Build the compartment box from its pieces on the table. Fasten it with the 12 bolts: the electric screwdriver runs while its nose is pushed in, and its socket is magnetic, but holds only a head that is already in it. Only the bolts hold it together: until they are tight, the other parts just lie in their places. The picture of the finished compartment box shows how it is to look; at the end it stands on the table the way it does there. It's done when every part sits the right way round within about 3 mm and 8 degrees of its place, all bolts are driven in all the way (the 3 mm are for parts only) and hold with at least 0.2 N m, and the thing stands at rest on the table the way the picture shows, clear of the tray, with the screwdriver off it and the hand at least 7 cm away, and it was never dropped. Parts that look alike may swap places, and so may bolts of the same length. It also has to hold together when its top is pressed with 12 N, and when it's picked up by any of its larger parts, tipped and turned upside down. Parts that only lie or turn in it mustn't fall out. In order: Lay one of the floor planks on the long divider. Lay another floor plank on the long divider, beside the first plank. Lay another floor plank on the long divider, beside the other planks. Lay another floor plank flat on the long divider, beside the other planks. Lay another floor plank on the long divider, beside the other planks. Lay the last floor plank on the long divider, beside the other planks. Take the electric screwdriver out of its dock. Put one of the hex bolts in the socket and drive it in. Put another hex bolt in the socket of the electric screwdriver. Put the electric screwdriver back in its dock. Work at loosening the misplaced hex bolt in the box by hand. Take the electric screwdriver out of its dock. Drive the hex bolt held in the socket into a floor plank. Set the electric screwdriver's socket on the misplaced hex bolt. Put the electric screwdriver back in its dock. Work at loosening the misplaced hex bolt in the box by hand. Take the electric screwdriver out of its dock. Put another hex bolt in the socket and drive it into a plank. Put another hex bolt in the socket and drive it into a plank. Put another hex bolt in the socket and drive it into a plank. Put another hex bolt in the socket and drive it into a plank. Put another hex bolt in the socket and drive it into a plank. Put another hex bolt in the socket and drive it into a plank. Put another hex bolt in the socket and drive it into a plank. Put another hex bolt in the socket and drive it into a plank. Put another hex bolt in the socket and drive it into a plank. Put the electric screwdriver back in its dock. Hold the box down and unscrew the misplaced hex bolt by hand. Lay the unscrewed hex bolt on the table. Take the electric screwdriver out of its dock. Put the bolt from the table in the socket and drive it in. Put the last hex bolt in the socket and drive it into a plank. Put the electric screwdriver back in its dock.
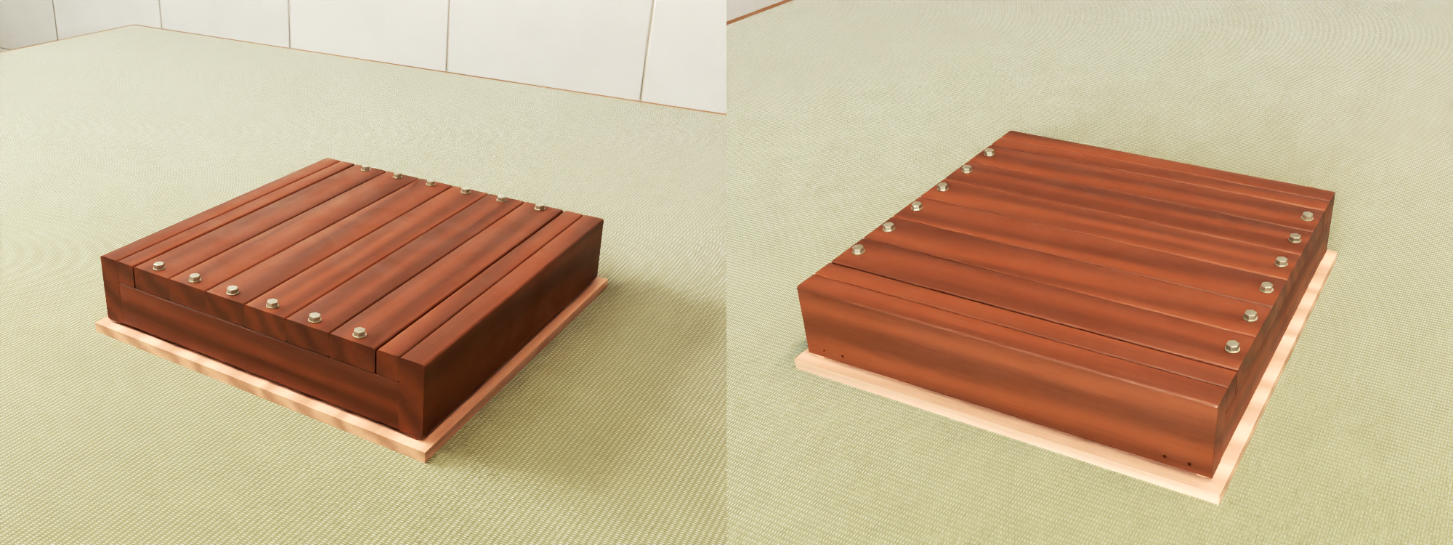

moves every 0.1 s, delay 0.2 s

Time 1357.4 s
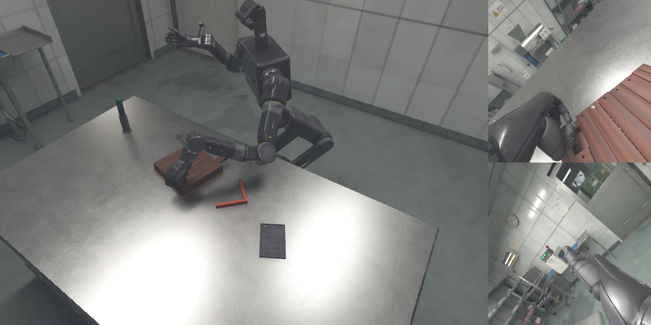C544 R392691694420497440440498580000t564595580i523581605m505584611r486578605l468569591e482748744 L429757482501600500579500562000t517462607i519447608m507455563r490457556l478458551e519739512

L500500501499499500500
hold
hold
hold
L499500501500499500500
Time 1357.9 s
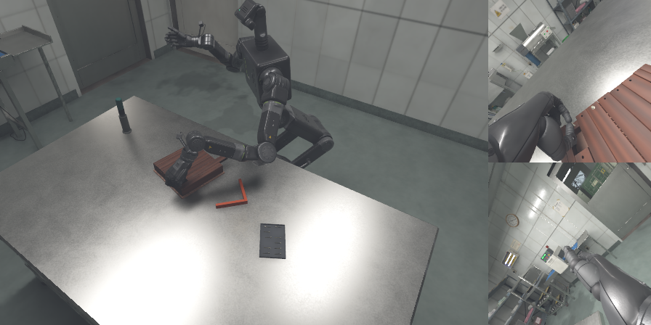C544 R392691695420497440440498580000t564595580i523581605m505584611r486578605l468569591e482748744 L429757482500600499578500563000t517462607i519447608m507455563r490457556l478458551e519739512

hold
L500499501
hold
L500499501500499500500
hold
Li502507495
hold
L500499501500499500500
